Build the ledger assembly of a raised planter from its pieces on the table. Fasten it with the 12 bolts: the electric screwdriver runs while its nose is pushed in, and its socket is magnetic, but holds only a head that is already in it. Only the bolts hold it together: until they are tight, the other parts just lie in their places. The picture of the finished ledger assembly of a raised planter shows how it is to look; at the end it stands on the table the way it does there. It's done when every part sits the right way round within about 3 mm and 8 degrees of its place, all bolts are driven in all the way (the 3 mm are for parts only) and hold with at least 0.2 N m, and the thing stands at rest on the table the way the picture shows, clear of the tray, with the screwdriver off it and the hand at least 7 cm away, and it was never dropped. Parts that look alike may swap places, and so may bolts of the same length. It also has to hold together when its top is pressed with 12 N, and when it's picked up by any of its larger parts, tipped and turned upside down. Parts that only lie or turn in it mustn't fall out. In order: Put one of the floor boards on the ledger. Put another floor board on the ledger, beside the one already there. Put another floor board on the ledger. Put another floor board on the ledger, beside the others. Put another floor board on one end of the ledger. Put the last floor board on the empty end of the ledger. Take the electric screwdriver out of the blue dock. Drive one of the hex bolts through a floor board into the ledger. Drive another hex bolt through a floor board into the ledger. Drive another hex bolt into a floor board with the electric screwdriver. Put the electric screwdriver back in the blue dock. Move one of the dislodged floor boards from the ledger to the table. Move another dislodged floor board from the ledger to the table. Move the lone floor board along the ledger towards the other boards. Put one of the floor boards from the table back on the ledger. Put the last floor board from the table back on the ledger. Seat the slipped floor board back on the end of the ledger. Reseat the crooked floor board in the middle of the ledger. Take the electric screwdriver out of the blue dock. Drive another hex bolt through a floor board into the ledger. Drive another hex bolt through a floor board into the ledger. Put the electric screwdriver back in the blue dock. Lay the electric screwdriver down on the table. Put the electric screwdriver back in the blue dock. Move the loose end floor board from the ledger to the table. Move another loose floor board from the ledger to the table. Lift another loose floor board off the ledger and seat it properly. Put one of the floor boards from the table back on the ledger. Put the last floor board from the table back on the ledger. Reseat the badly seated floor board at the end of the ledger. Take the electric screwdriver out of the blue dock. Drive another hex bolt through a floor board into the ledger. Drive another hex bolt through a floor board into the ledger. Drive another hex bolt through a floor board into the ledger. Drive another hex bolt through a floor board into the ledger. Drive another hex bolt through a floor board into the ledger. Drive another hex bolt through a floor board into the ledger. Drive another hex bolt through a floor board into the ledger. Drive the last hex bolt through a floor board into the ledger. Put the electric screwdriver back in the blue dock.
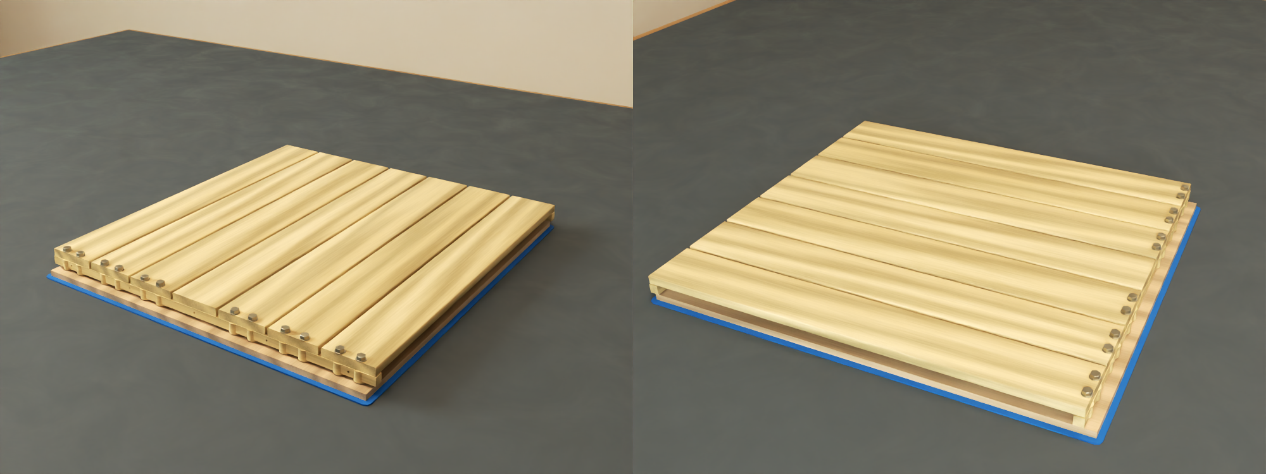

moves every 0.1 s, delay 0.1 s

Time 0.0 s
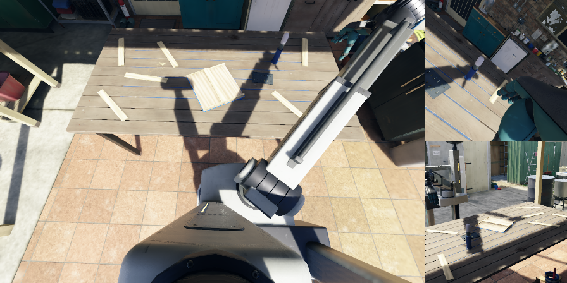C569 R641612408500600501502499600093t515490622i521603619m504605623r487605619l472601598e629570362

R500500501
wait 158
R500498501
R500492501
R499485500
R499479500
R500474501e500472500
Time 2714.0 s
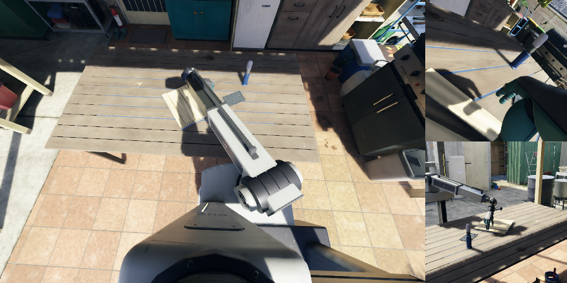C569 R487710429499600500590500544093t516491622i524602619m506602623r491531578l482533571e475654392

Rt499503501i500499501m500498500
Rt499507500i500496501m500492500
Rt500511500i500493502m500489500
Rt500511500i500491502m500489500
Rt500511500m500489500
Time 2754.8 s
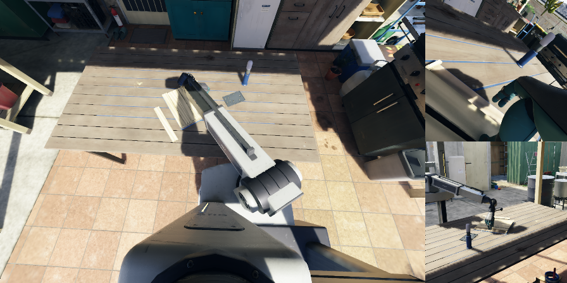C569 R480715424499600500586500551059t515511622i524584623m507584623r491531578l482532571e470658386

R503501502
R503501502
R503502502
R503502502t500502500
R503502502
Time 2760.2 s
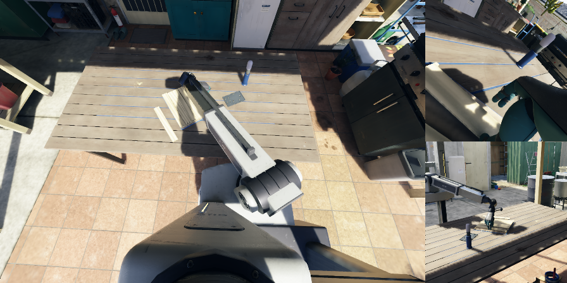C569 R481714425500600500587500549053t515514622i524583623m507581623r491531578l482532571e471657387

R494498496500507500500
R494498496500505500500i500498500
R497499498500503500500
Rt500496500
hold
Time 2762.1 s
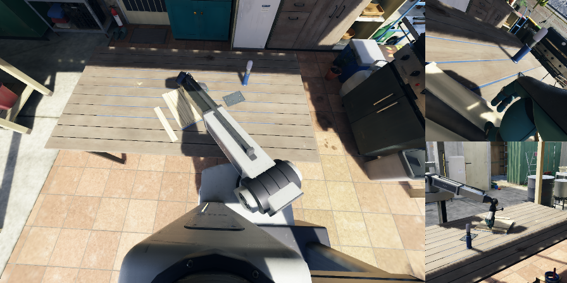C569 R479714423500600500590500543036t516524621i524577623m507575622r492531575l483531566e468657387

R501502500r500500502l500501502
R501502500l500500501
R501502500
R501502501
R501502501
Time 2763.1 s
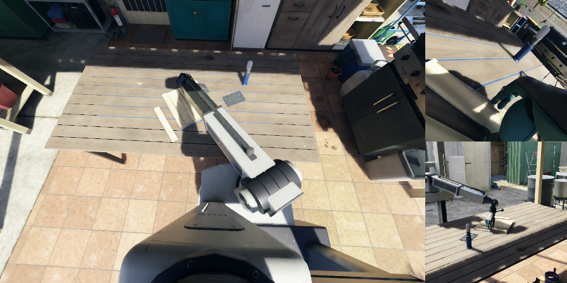C569 R479716424500600500590500543048t515516622i524579623m507579623r492531578l482532570e468659388

R500502500
R500502500
hold
hold
hold
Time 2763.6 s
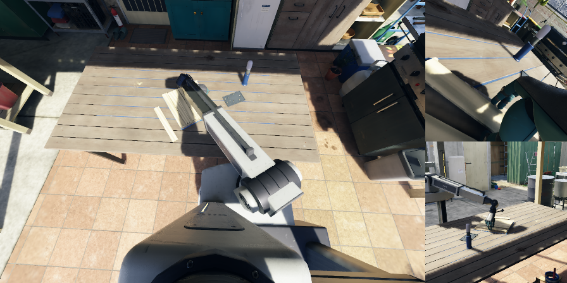C569 R479717423500600500590500543048t515516622i524579623m507579623r492531578l482532570e467660387

hold
Rt500503500i500503500m500497500
Rt500505500i500500499m500495500
Rt500505500m500495500
Rt500504500m500495500
Rt500504500i500496500m500495500
Rt500499500i500495501m500499500
hold
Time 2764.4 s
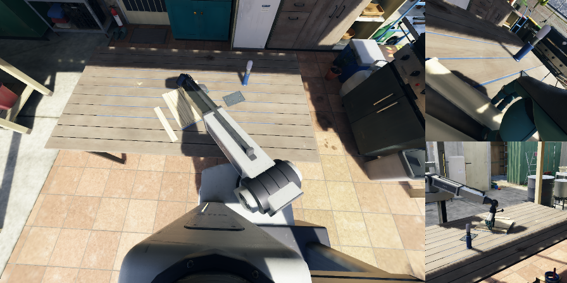C569 R479717423500600500590500543039t515520623i524576623m507573623r492531578l482532570e467660387

Ri500496500m500500499
Ri500494500
Ri500492500
hold
Ri500492499
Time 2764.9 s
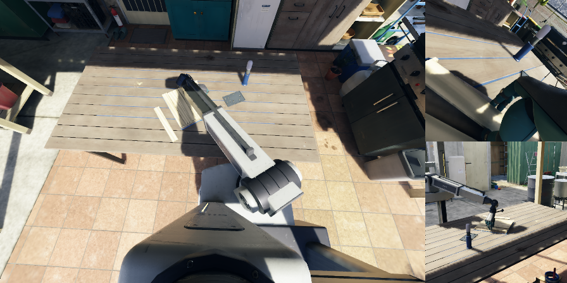C569 R479717423500600500590500543037t515519622i524568624m507573623r492531578l482532571e467660387

Rt500505499i499495499m500499500
Rt501510498i499494499m500497500r500500497l501500498
Rt501515497i499494499m500494499r500499496l501499496
Ri499492498r500499496l502499496
Rt501513497i499489498m499495499r500499496l501499496
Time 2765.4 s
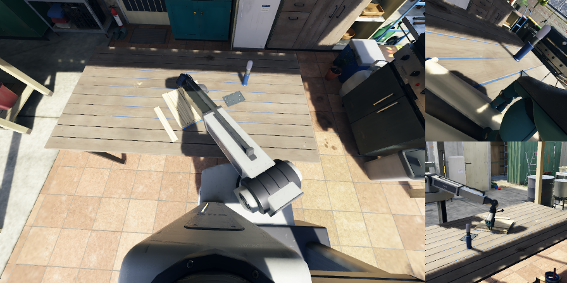C569 R478717423500600500590500543032t515522622i524566623m507571622r492530575l483531567e467660387

Rr500499496l501499496
Rr500499496l501499496
Rm500496499r500499496l501499496
R501498501t502514497i498492498r500499496l501500496
R501496501r500499496
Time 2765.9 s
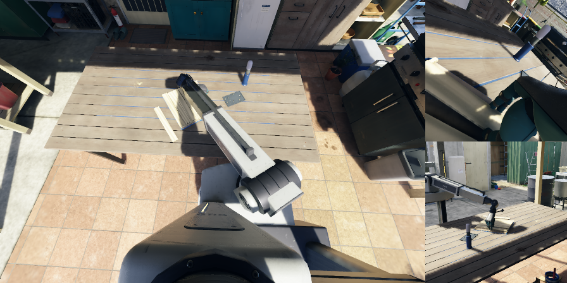C569 R478717424500600500590500543031t514521622i524564623m506570622r492529569l484530561e467660387

R501495501r500499496l500500498
R501495500i499492498r500500496l500500498
R502495500
R502494501i499491498r500500497l500501499
R501490501r500501497l500501499
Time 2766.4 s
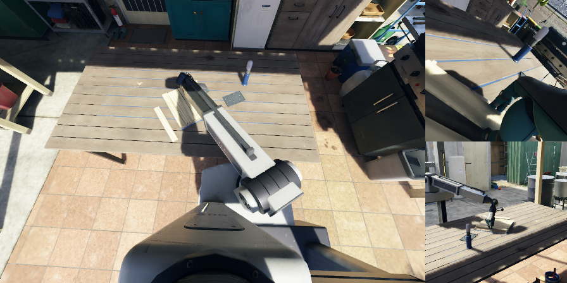C569 R479715424500600500590500543032t514521622i524565623m506570622r492528565l484530557e468658387

R500486501
R500483500
R500484499
R500489499
hold
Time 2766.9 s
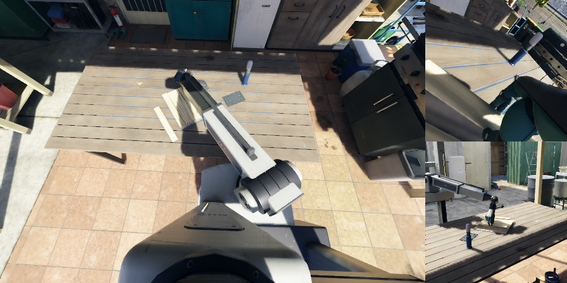C569 R478707423500600500590500543032t514521622i524565623m506570622r492529563l483531556e468651387

hold
Rt503514497
hold
hold
Rt502514497
hold
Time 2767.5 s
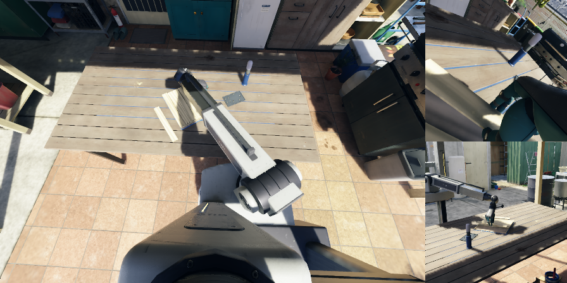C569 R478707423500600500590500543032t515521622i524565623m506570622r492529563l483531556e468651387

hold
hold
Rt501514497
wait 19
R499501499
R496503497500499500500
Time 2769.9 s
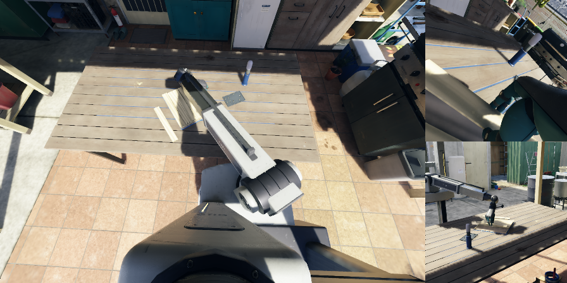C569 R478707423500600500590500543031t514521622i524565623m506570623r492529563l483531556e467651387

R492505494
R487506490500499500500
R482505487500498500500
R479504485
R477503483499498501500
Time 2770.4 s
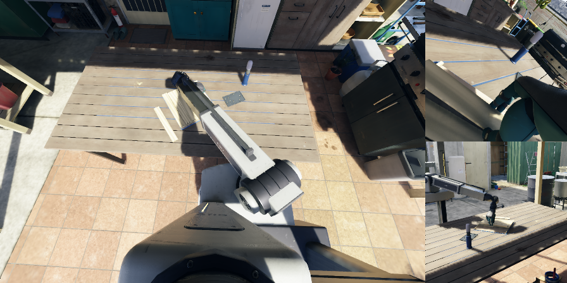C569 R470710417500600501589499545031t514521622i524565623m506570623r492529563l483531556e460654381

R474503481499498501500
R470501478500497500500
R467499476500497500500t502513497
R466498475500497500500
R465498474499497500500
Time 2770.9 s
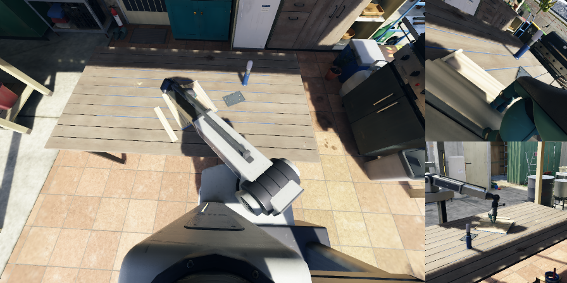C568 R458706410500600501588500548032t514521622i524565623m506570623r492529563l483531556e449649373

R466499474499497501500
R467499474499497501500
R467500473500497500500
R467502473500497500500
R466503472499497501500
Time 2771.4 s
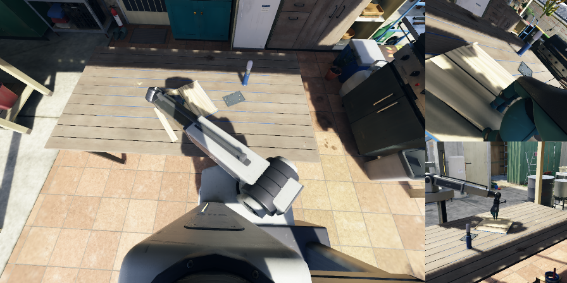C568 R439706396500600501585499553032t514521622i524565623m506570623r492529563l483531556e434649360

R466501473499497501500
R466500474500497500500m500496498
R465500475500497500500
R466501476499497501500
R469501476499497501500m500496499
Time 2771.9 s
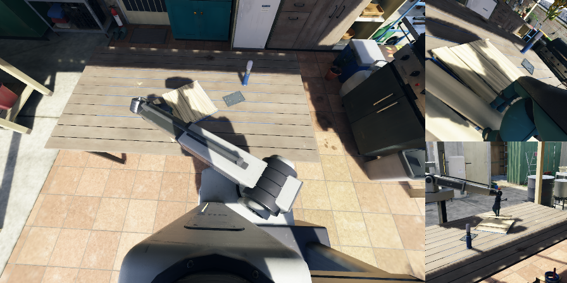C568 R419706381500600501582499558032t514521622i524565623m506570622r492529563l483531556e418650347

R472500477
R475499480500498500500
R478499484499498500500
R482499487499498501500
R486499490500498501500
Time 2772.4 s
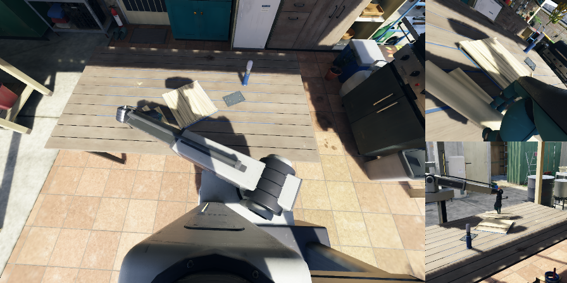C568 R405707370500600500579500561032t514521622i524565623m506570622r492529563l483531556e407650338

R487498492
R491502495
R496508498
R500513500
R501514500t503513497
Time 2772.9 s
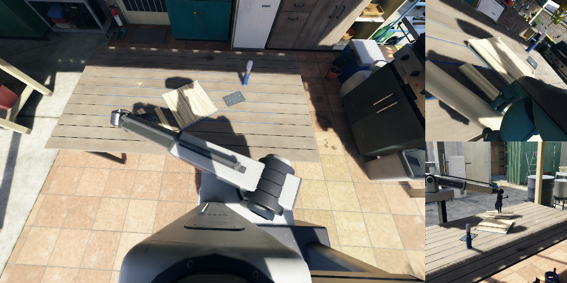C568 R400709366500600500578500562032t514521622i524565623m506570622r492529563l483531556e403653335

R502511500
hold
R501500501t501514497
hold
hold
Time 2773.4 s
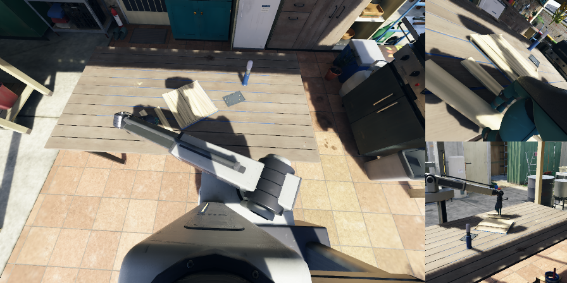C568 R400713366499600500578500562032t515521622i524565623m506570622r492529563l483531556e403656335

hold
R501500501
R502502501
R502502502
R501502501
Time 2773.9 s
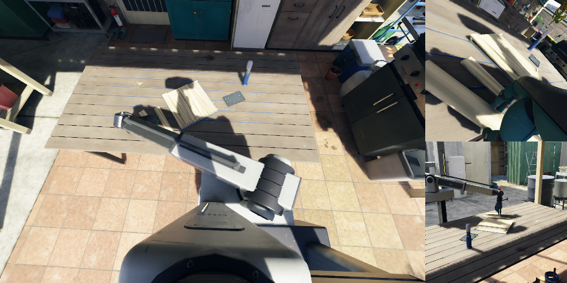C568 R401713367499600500578500562031t515521622i524565623m506570622r492529563l483531556e403656335

R500502501
R501503501
R501503501
R501503500
R501502500
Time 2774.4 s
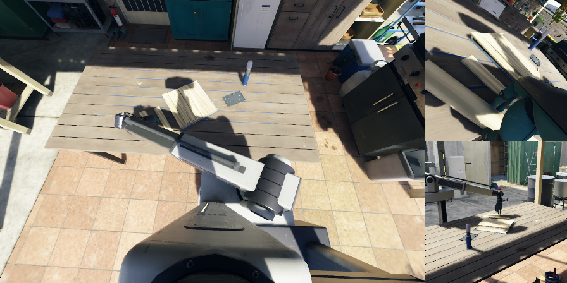C568 R400715366499600500578500562031t515521622i524565623m506570622r492529563l483531556e403658335

R501502501
R501499501t502513497
hold
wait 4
R500500501t501509498i499493499m500497499
Rt500503500i500498500m500499500
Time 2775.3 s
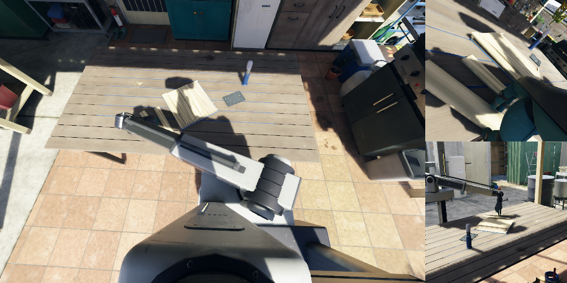C568 R400715367499600500578500562032t515521622i524566623m506570622r492529563l483531556e403658335

Rt500499500i500501500m500501500r500500499
Rr500500501
Rt500499500i500501500m500501500r499500500
Rt500499500i500501500m500501500r500500499
Rt500496500i500504500m500503500r500500499
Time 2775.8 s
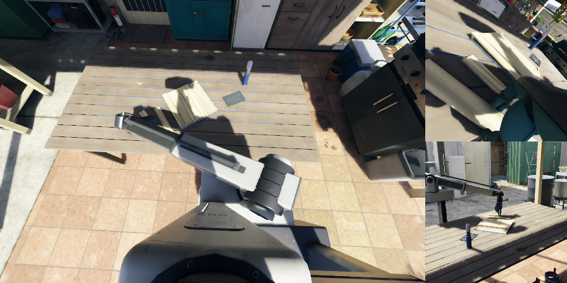C568 R400715367499600500578500562036t514519622i524568624m507572622r492529564l483531556e403658335

Rt501493500i500511499m500507500r500500503l500500502
Rt501492499i500514499m500508500r500499506l499500508
Ri500510499r499501509l499500506
Rt500498500i500504499l499501509
Rt500502500i500500499r500501505l500501505
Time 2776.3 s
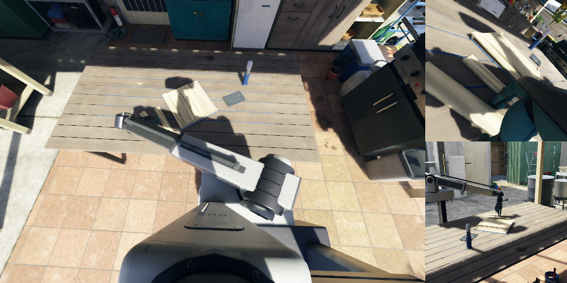C568 R400715367499600500578500562054t515511622i524581623m507580622r491530573l482531565e403658335

Rt500504501r500502505l500501506
Rt500503500r500501503
Rr500501503l500501504
hold
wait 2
R501498501
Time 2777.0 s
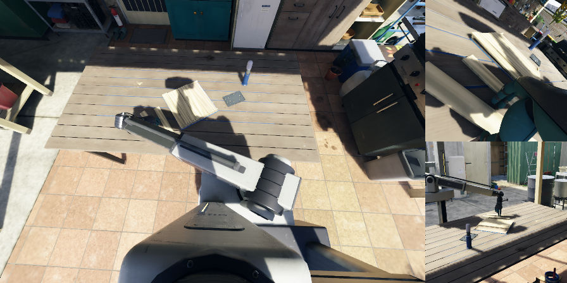C568 R400715367499600500578500562050t515515622i524580623m507580622r492531578l482533571e403658335

R502494501
R502489501
R502482501
R501479501
R501485501
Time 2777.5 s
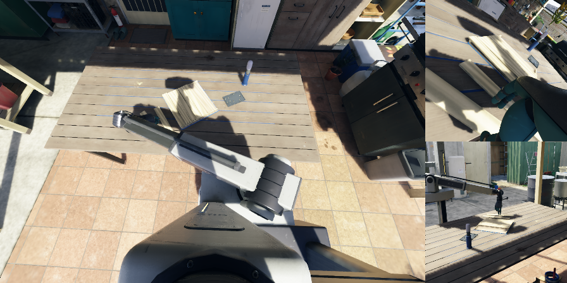C568 R401708367499600500578500562050t515515622i524580623m507580622r492531578l482533571e404652335

hold
hold
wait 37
R501499501t500498500i500502500m500502500
R505495506t500496500i500504500m500504500
R511491513
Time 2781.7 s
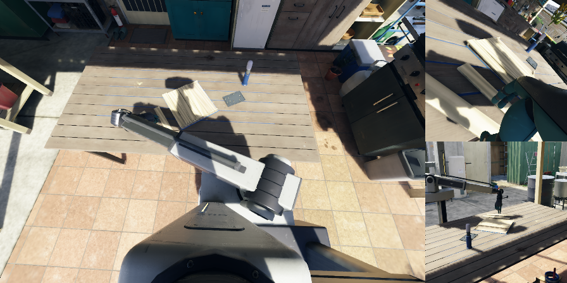C568 R401706367499600500578500562053t515513622i524582623m507582622r492531578l482533571e404650336

R518491518500501500500
R524494522500502500500
R530495527500502500500
R535495533500502500500
R539496536500502500500
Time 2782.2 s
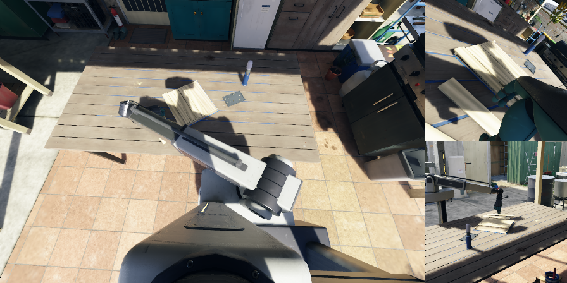C568 R415703380499600500580500560058t515511622i524584623m507584622r492531578l482533571e416647347

R541497536500502500500
R542498536500503500500
R543499535500503499500
R543500534500502499500
R542500532501502500500
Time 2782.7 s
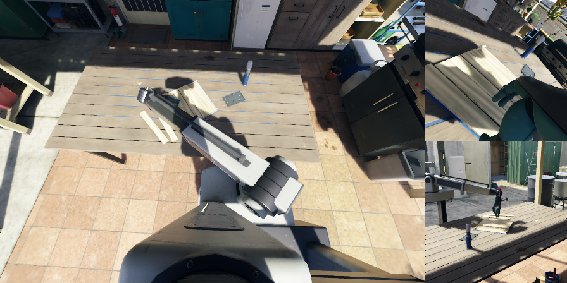C568 R437702399500600499583501556058t515511622i524584623m507584622r492531578l482533571e435646364

R543501531501502500500
R544501530500502500500
R543500528500503500500
R541500526
R536502524501502499500
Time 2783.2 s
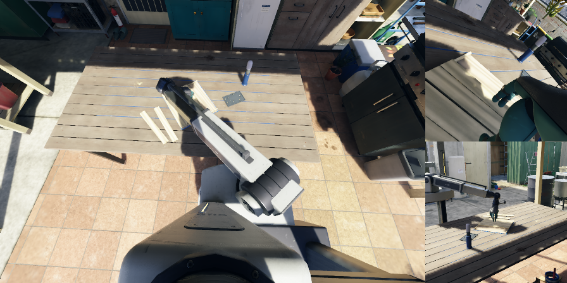C568 R460702414499600499585501553058t515511622i524584623m507584622r492531578l482533571e454646378

R532504521501502499500
R526506515
R519508510500501500500
R511505505
R504502502
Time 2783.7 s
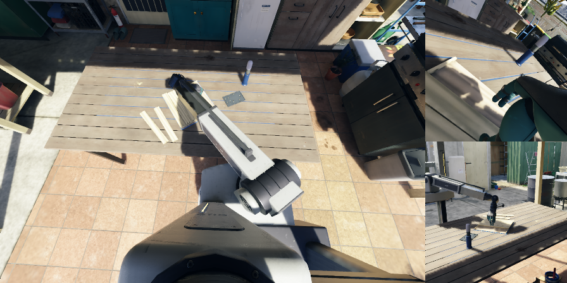C569 R469710417500600500585500552058t515511622i524584623m507584622r492531578l482533571e461654380

hold
hold
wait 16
R500501500
R499503500
R499505500
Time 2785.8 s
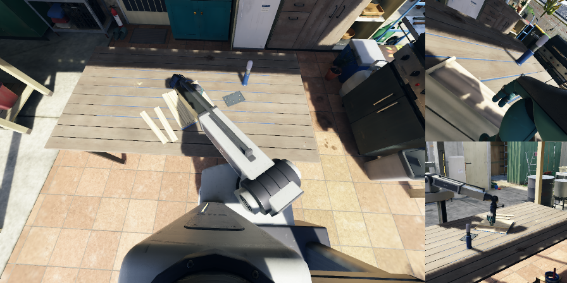C569 R469711417500600500586500552058t515511622i524584623m507584622r492531578l482533571e461655380

R499506500
R499504500
hold
R501500501
hold
hold
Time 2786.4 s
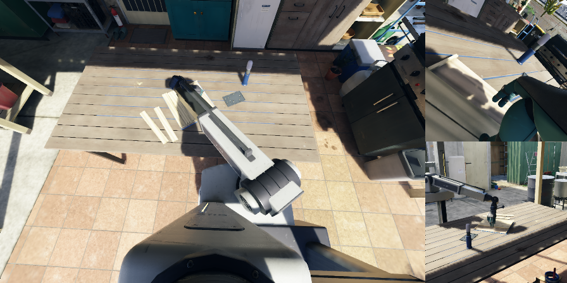C568 R472708421500600500586500551058t515511622i524584623m507584622r492531578l482533571e463651384

hold
R500500500
R501501500
R501501500
R501501500
R500501500
R500502501
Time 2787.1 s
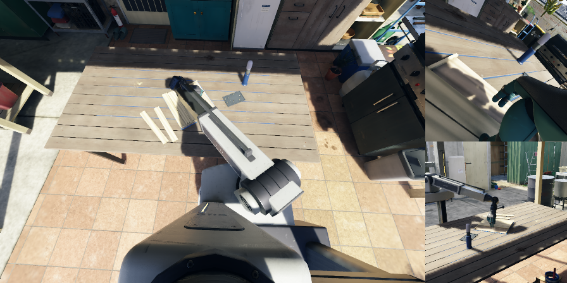C569 R468714417500600500585500552058t515511622i524584623m507584622r492531578l482533571e460657380

R500502501
R501502501
R501502501
hold
hold
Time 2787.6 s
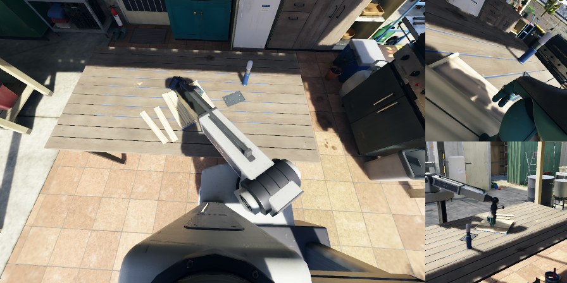C569 R468715417500600500585500552058t515511622i524584623m507584622r492531578l482533571e460658380

R501501501
hold
R501500500
hold
hold
hold
hold
Rt499500500
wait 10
R501500501
R502501502
R503501502
R504500501
hold
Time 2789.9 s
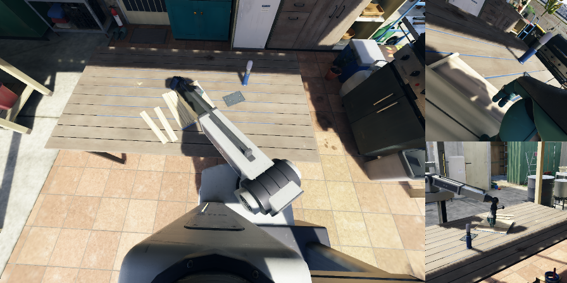C569 R469715418500600500585500552058t515510622i524584623m507584622r492531578l482533571e461658380

R503500502
hold
R502500502
hold
R502500501
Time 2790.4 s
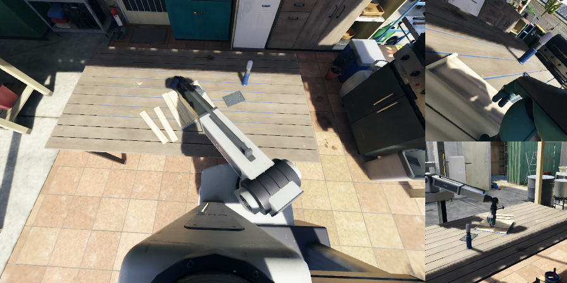C569 R470715418500600500585500552058t514511622i524584623m507584622r492531578l482533571e461658381

R502500501t501500500
R502500501
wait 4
Rt500501500
hold
R502500502
R504500502
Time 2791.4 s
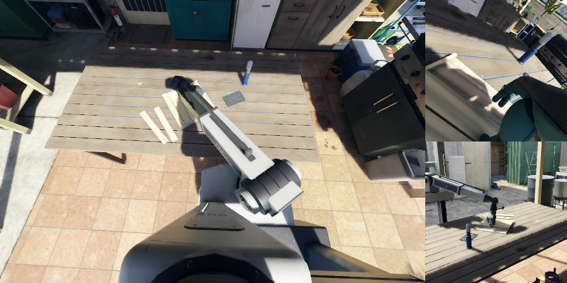C569 R470715418500600500585500552058t515511622i524584623m507584622r492531578l482533571e462658381

R504500502
R503500502
R503501501
R503501501
R503501501
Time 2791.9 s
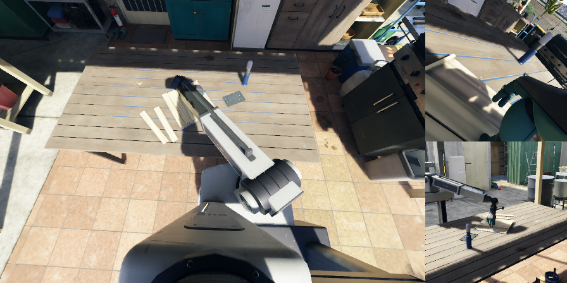C569 R471715419500600500585500552058t515511622i524584623m507584622r492531578l482533571e463658382

R503501502
R504501502t499500500
R503502502
R502502501
hold
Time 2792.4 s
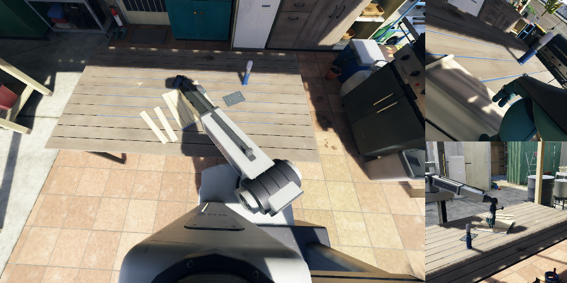C569 R473715420499600500585501552058t515510622i524584623m507584622r492531578l482533571e464658382

hold
Rt499501500
hold
hold
hold
Rt499502500
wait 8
Rt498503499
hold
hold
Rt499502500
hold
Rt499501500
hold
Rt500500501
hold
hold
Rt500499500
hold
hold
hold
hold
Rt500499500
hold
Rt500498500
hold
Rt500498501
hold
Rt501498501
hold
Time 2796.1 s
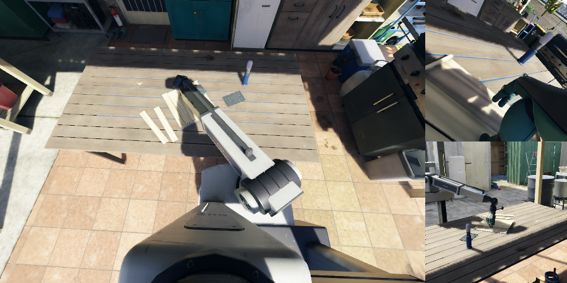C569 R473715420499600500585501552057t515512622i524584623m507584622r492531578l482533571e464658382

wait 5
R500499500t501497500
R499497499
R496498498t500499500
R493499497t499501500
R492500496
R494500496
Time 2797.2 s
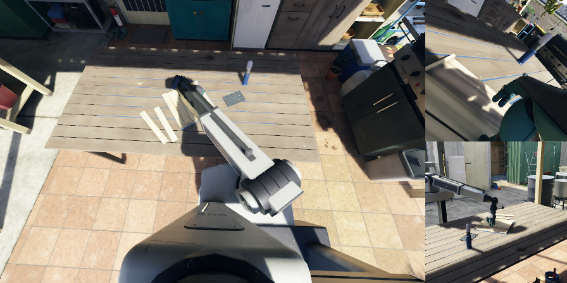C569 R470714418500600500585500552059t515510622i524584623m507584622r492531578l482533571e462657381

R497500498
hold
R500501501
hold
R501502500
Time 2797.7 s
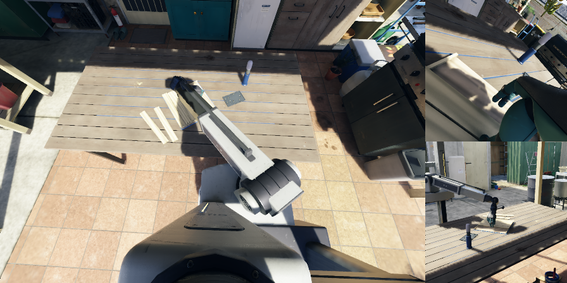C569 R469714418500600500585500552059t515510622i524584623m507584622r492531578l482533571e461657380

hold
hold
Rt500501499
hold
Rt500501500
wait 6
R501500502
R502500502
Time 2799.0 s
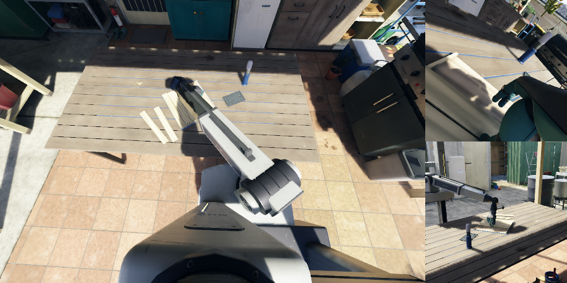C569 R469715418500600500585500552058t515511622i524584623m507584622r492531578l482533571e461658380

hold
R502501501
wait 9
R501500501
hold
R502500502
